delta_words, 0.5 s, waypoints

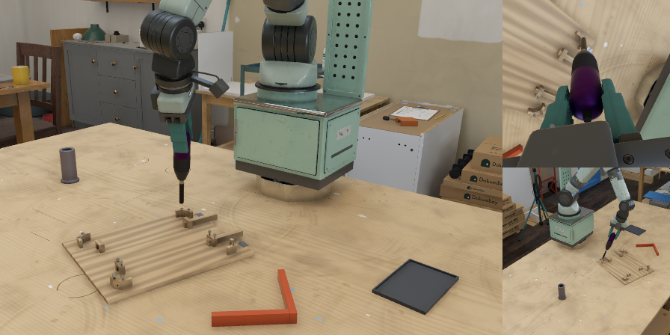R -130 281 975, 4 94 34, 11 -35 93, 34. Camera 485, 1 33 95, 100 -2 0

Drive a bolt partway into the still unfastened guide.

R right 37 up 32 near 40 tipnear 15 cw 1 tipright 3 close 34
